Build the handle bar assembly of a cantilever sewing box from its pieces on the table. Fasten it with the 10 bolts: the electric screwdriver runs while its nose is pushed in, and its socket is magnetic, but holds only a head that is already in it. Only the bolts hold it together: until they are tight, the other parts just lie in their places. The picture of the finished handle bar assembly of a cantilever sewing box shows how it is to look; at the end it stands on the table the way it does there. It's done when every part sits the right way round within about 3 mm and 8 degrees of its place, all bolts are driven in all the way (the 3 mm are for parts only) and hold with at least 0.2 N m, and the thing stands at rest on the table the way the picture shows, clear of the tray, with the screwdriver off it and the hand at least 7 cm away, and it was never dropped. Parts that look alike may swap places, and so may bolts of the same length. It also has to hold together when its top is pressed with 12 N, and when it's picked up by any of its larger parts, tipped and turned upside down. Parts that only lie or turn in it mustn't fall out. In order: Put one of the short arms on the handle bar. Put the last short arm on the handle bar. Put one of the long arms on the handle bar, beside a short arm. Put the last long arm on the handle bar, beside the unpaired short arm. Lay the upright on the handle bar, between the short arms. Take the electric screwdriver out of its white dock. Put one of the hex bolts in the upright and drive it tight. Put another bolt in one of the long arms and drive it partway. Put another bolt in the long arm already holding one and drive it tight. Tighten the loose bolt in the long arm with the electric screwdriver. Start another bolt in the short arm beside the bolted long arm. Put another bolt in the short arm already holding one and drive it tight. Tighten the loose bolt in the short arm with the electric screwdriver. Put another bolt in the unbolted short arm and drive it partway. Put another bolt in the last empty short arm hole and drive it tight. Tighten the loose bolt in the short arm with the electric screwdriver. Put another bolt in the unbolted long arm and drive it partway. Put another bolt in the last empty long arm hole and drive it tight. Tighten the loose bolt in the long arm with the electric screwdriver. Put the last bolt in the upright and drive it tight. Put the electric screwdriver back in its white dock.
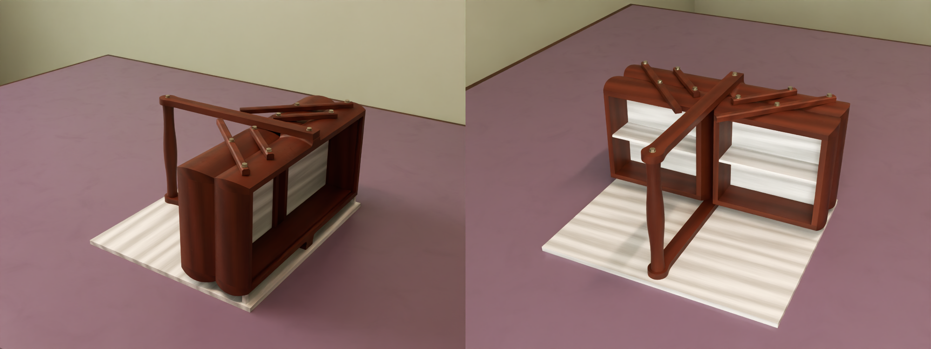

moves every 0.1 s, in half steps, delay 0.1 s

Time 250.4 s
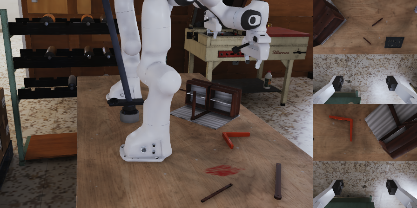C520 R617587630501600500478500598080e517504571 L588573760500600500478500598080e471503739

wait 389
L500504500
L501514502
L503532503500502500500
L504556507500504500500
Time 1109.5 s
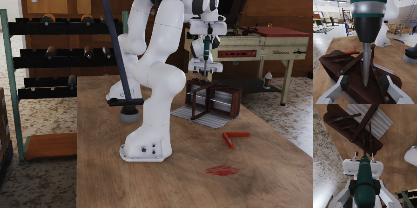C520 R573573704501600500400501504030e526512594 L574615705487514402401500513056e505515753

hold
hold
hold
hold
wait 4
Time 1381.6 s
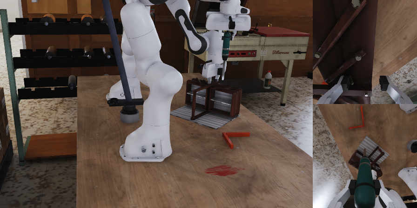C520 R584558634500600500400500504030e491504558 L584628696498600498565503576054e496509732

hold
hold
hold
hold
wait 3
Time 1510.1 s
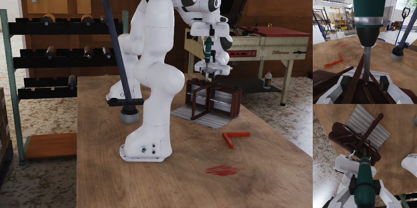C520 R572573685500600500400500504030e515505581 L575612687454514412411500546055e515522754

hold
hold
hold
hold
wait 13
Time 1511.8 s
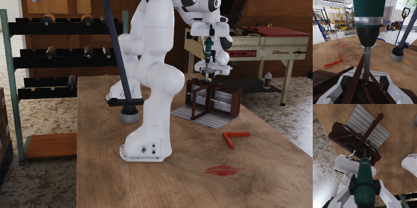C520 R572573685500600500400500504030e515505581 L575612687454514412411500546055e515522754

R502498500
R503500503
R507500504
R509500504
R508500502
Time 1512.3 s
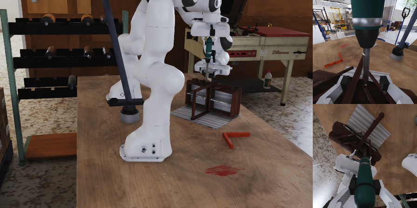C520 R573573686500600500400500504030e515505581 L575612687454514412411500546055e515522754

R504502501
R500502500
R500504500
hold
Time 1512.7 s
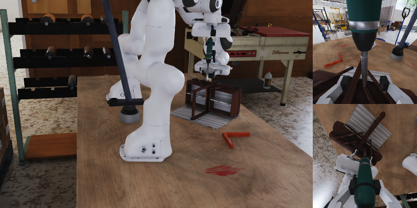C520 R574574686500600500400500504030e516506582 L575612687454514412411500546055e515522754

R500502500
R500502500
R500502500
hold
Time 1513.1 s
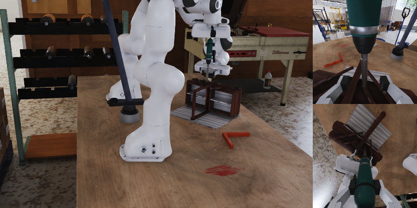C520 R574574686500600500400500504030e516506582 L575612687454514412411500546055e515522754

hold
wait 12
R501500496
R501502496
hold
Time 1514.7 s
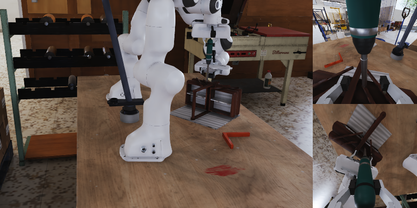C520 R574575685500600500400500504030e516506582 L575612687454514412411500546055e515522754

R500502500
R500502500
R500504500
R500502500
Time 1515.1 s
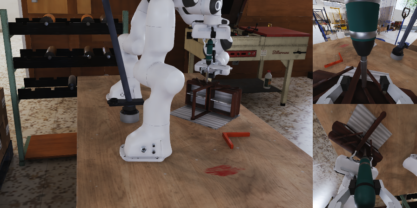C520 R574576685500600500400500504030e516506581 L575612687454514412411500546055e515522754

hold
hold
hold
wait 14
R500498500
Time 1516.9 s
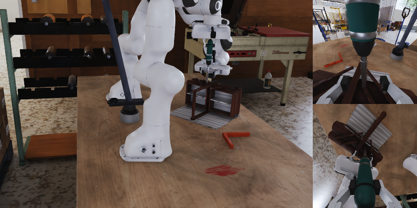C520 R574576685500600500400500504030e516506582 L575612687454514412411500546055e515522754

R500494500
R502492500
R503492503
R501498502
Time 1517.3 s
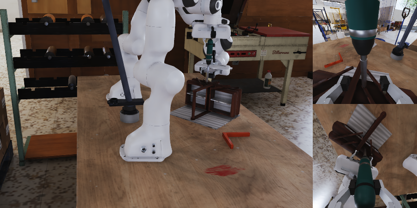C520 R574575685500600500400500504030e516506582 L575612687454514412411500546055e515522754

hold
R500502500
R500502500
R500502500
